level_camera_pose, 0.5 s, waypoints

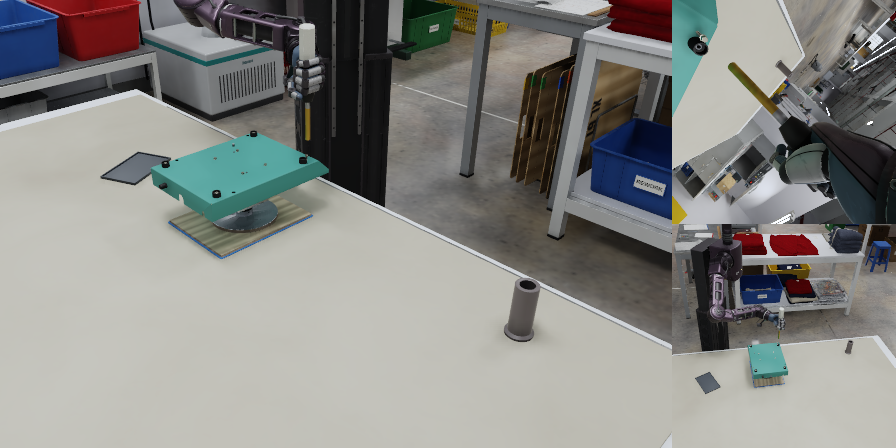R -83 408 1159, -53 5 -85, 84 17 -51, 0, tips 29 54 86, 17 32 56, 5 30 56, -8 27 53, -18 26 50. Base. Camera 705, 0 51 86, 100 -1 0
R479602540447505415584517449000t500500500i500500500m500500500r500500500l500500500 B500500500

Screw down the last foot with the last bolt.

R475608545411505454546517413000t500502499i500506490m499509493r499511493l500509489
